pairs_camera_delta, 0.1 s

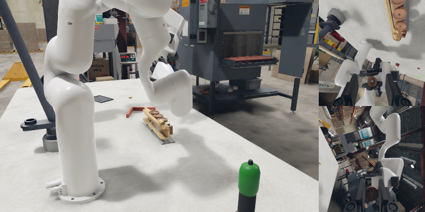R -15 -153 1057, -32 -58 75, 36 -80 -48, 22. L 2 -196 1145, -32 79 -53, 92 39 3, 46. Camera 1201, -1 -96 -29

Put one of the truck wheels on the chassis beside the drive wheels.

R: position x=+0 y=+0 z=+0 grip=-5 | L: position x=-1 y=+2 z=-3
